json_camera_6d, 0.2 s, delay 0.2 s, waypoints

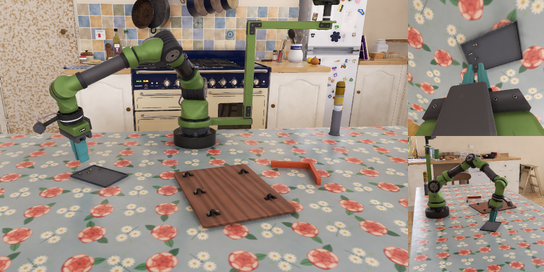R -368 61 1000, 4 86 51, 76 30 -58, 12. Camera 433, 1 -95 -31
{"arm": {"position": [-0.368, 0.061, 1.000], "rotation": [0.652, -0.407, 0.640, 0.757, 0.304, -0.578], "gripper": 0.012}}

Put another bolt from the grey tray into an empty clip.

{"arm": {"position": [-0.372, 0.085, 1.017], "rotation": [0.650, -0.408, 0.641, 0.759, 0.306, -0.575], "gripper": 0.012}}
